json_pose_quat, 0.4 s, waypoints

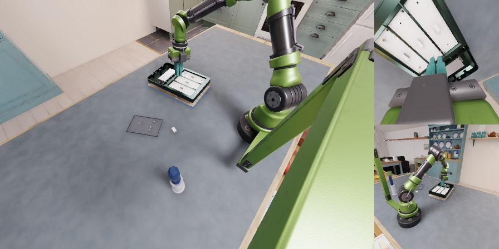R 470 23 96, 3 13 -99, 34 93 13, 6. Camera 27 448 533, 36 -41 -84, -75 -67 0
{"arm": {"position": [0.470, 0.023, 0.096], "rotation": [0.002, 0.173, 0.983, 0.064], "gripper": 0.006}}

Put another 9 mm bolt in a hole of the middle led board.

{"arm": {"position": [0.457, 0.020, 0.081], "rotation": [0.007, 0.060, 0.998, -0.002], "gripper": 0.000}}
